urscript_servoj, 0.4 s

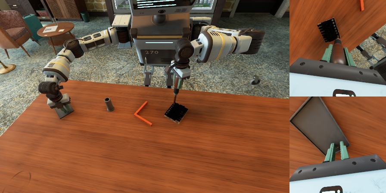R joints 113 67 -96 65 -87 77 151, 528 -587 16, 0 0 -100, -45 89 0, 17. L joints 137 33 -92 113 -75 90 16, 441 112 204, 0 -1 -100, -90 -44 0, 34. Torso joints 347. Base. Camera 997 17 717, -66 -11 -74, -10 99 -5
servoj([1.9786, 1.1706, -1.6756, 1.1384, -1.5221, 1.3401, 2.6419]) # right
rq_move(216) # right
servoj([2.3995, 0.5819, -1.6101, 1.9763, -1.3078, 1.5777, 0.2775]) # left
rq_move(176) # left
set_torso([0.347])
set_base([0.000, 0.000, 0.0000])

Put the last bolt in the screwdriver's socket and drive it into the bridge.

servoj([1.9820, 1.1717, -1.6744, 1.1399, -1.5229, 1.3445, 2.6424]) # right
rq_move(230) # right
servoj([2.3923, 0.5843, -1.6080, 1.9794, -1.3139, 1.5781, 0.2439]) # left
rq_move(255) # left
set_base([0.000, 0.000, -0.0001])
